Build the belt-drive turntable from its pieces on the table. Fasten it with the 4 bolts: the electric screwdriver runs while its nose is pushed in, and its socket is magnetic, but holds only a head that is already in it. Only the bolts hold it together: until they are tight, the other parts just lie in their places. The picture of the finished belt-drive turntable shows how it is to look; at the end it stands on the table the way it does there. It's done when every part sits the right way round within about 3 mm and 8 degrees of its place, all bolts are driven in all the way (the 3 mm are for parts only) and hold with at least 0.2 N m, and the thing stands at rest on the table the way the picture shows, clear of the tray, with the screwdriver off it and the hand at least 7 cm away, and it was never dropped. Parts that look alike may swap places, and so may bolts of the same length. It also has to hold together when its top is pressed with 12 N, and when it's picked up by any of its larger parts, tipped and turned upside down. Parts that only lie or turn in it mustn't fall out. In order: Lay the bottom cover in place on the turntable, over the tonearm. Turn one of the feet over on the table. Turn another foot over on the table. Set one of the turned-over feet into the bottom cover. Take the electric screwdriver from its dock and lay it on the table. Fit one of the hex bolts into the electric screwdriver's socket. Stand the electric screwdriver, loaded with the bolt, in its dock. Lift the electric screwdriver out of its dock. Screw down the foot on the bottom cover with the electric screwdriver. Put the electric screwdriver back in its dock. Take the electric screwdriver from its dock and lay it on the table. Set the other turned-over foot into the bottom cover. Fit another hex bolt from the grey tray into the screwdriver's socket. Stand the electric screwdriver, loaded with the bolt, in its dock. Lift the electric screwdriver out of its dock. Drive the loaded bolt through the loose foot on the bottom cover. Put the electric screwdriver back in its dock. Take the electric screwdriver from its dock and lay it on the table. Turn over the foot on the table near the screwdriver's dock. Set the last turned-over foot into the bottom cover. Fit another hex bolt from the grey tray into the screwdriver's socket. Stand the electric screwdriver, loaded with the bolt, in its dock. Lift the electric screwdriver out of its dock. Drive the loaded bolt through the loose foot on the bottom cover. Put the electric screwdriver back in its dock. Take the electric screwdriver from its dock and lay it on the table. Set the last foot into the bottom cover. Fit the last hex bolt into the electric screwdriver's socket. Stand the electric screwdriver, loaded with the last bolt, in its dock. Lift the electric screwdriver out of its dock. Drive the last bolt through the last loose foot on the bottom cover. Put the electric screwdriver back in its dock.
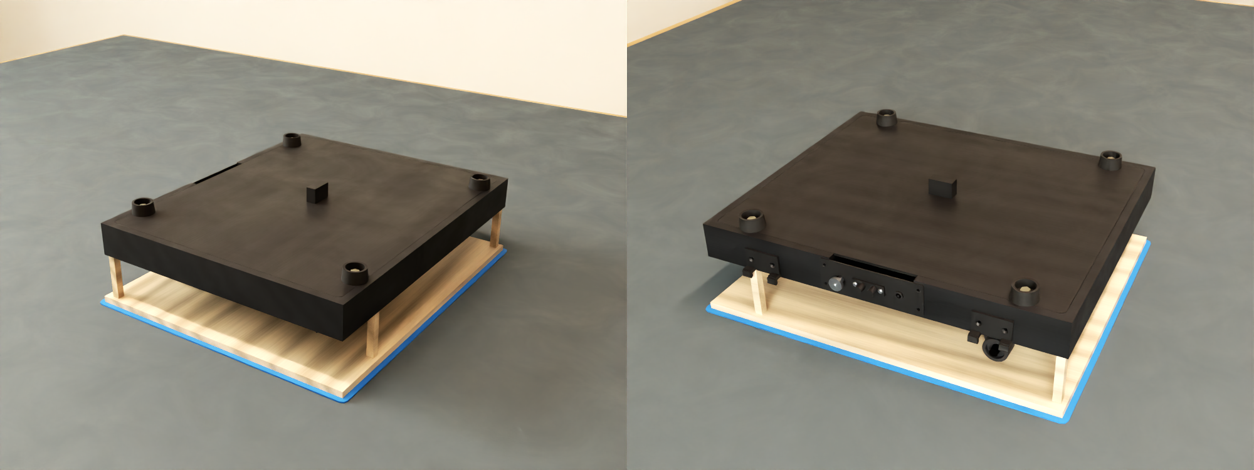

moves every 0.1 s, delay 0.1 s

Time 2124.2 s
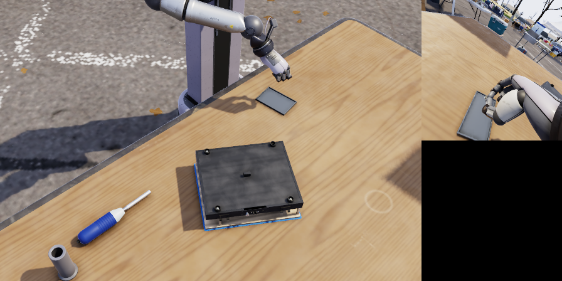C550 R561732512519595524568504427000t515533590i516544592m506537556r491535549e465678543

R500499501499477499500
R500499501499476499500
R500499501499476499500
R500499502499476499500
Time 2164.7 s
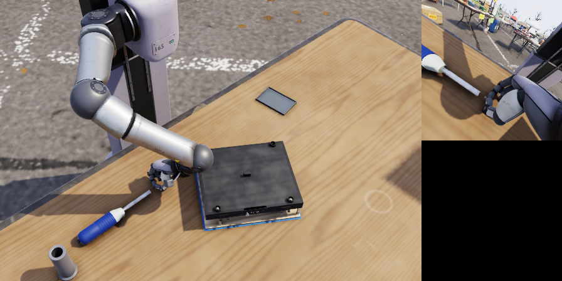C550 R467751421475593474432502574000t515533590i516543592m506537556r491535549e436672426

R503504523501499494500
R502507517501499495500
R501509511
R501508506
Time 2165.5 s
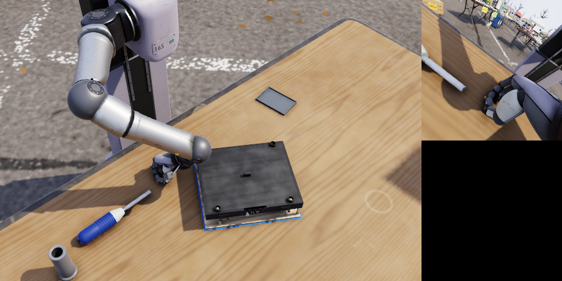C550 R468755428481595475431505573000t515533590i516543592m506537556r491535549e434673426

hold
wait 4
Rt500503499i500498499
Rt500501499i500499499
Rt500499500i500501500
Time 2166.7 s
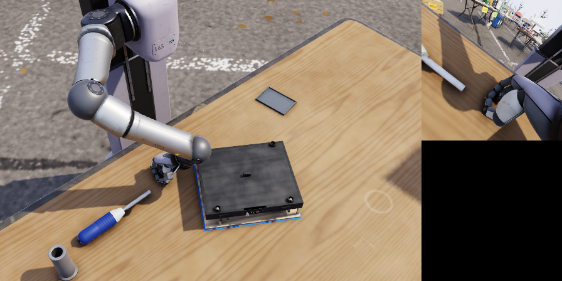C550 R468755428481595475431505573000t515529590i516547591m506537556r491535550e434673426

Rm500500505r500499505
hold
Ri500501500m500500503r500500502
Rr500500501
R500497501
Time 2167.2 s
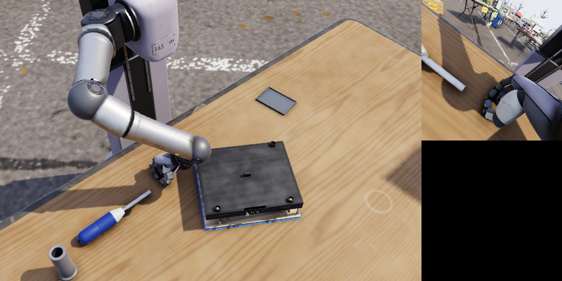C550 R468755428481595475431505573003t515528590i515551592m506536562r491534555e434673426

R500495501
R500491501
R500487501
R501482501
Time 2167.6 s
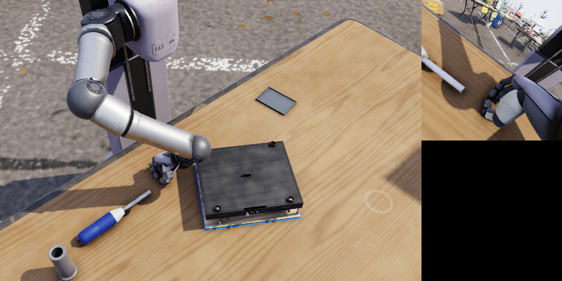C550 R468753428481595475431505573004t515528590i515551592m506536562r491534555e434672426

R501479500
R501482500
hold
hold
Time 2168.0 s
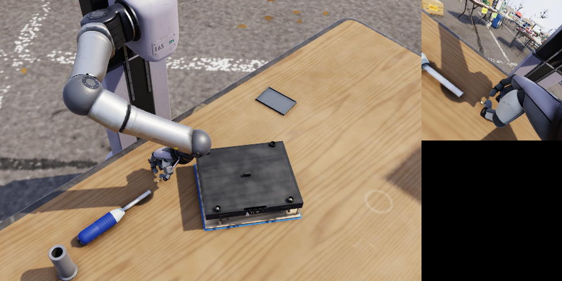C550 R468748428481595475431505573004t515528590i515551592m506536562r491534555e432669426

hold
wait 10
R501499502
R504499505
R507500508
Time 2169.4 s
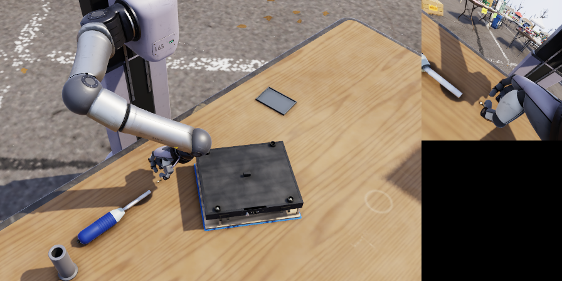C550 R469747428481595475431505573004t515528590i515551592m506536562r491534555e432669426

R509500510
R510501510
hold
hold
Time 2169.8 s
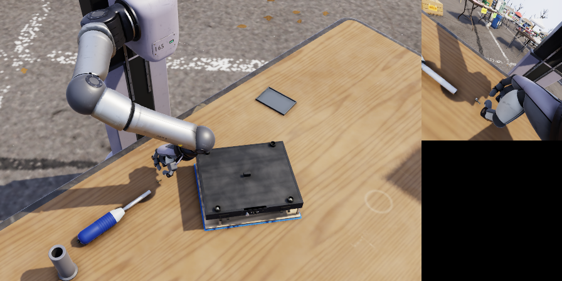C550 R471748430481595475431505573004t515528590i515551592m506536562r491534555e435669426

hold
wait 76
R498502500500501500500
R496506497500503500500
R493511494500505500500e493509499
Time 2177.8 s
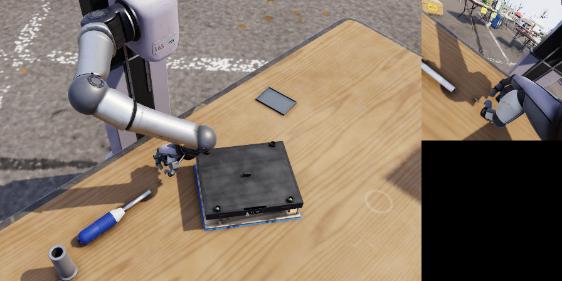C550 R471748430481595475432505573004t515528590i515551592m506536562r491534555e435670426

R491515492500506500500
R491516492
R493515495499503500500
R496513498
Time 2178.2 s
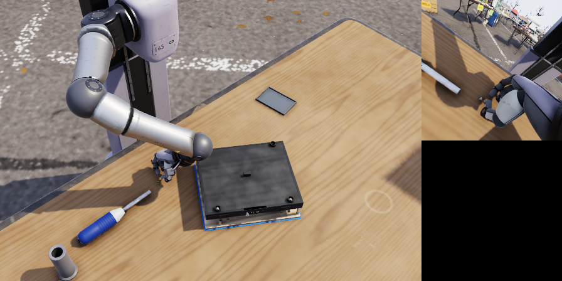C550 R469752428480595477436505576004t515528590i515551592m506536562r491534555e433673426

R498510499
R500506500
R500503500
hold
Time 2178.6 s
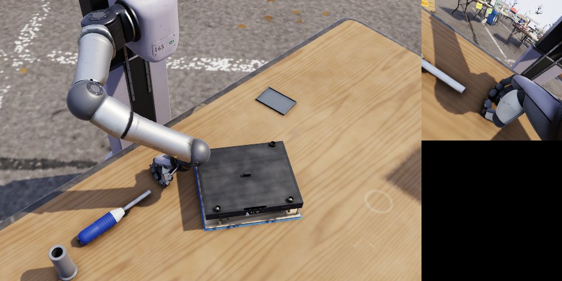C550 R468755427480595476436506577004t515528590i515551592m506536562r491534555e434674426

hold
hold
hold
Ri499500501
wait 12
Ri500501501
hold
hold
Ri499501501
hold
hold
hold
hold
hold
hold
Ri499501500
hold
hold
hold
hold
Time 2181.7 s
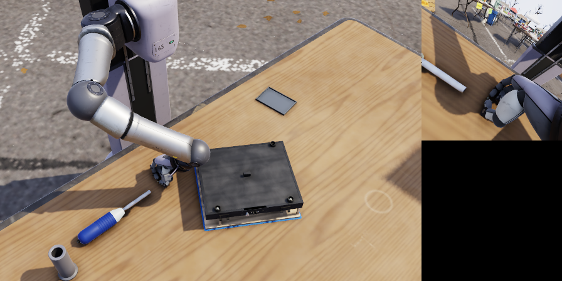C550 R468755427480595476436506577003t515528590i515551592m506536562r491534555e434674426

hold
Ri499501501
hold
hold
hold
hold
hold
hold
hold
hold
hold
hold
Ri499501501
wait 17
R501501501i500500502
R502501502t500502500i500498501
Rt500505500i501495500
Ri501494500
hold
Rt500503500i500495500
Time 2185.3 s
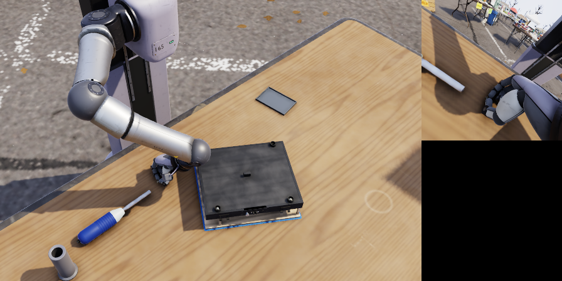C550 R468756428480595476436506577000t515532590i516546592m506536562r491534555e434674426

Rt500503500
Rt500501500i500499500
Rt500501499i500498499m500500499
Rt500502498i500497498m500500497r500500498
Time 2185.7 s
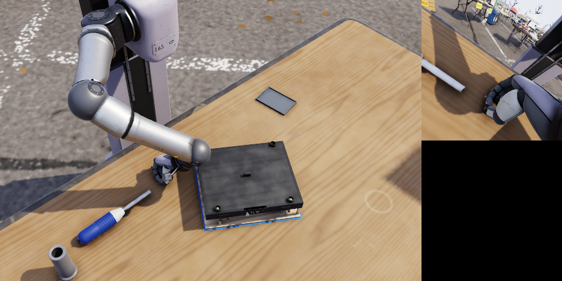C550 R468756428480595476436506577000t515533590i516544592m506536562r491534555e434674426

Rt500503498i501497498
Rm500500497r500500497
R500500500m500500497
R500499500r500500498
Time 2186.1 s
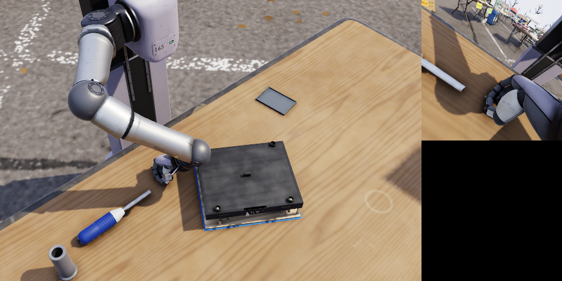C550 R468756428480595476436506577000t515533590i516544591m506537558r491534552e434674426

R500497500m500500498r500501498
R500495501
R500492501
R500489502m500500499r500501499
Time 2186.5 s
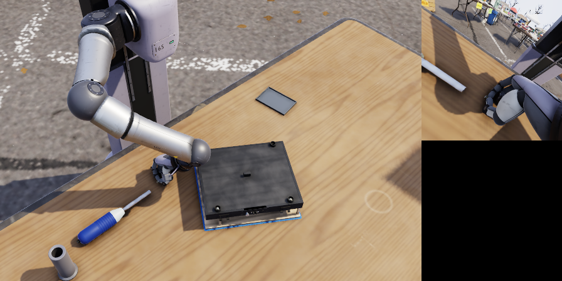C550 R468755427480595476436506577000t515533590i516544591m506537556r491535550e434673426

R500484501
R500479501
R500474501
R500471502
